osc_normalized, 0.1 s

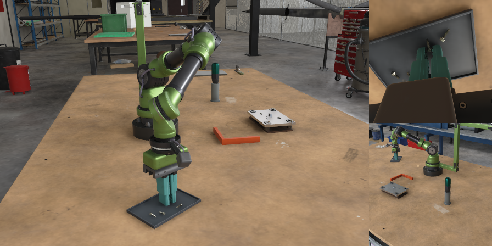R -9 -498 776, 0 0 -100, 86 51 0, 8. Camera -70 -1216 1199, 14 94 -32, 99 -15 -2

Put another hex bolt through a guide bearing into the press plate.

[-0.002, 0.001, -0.001, 0.000, 0.000, 0.000, 0.86]
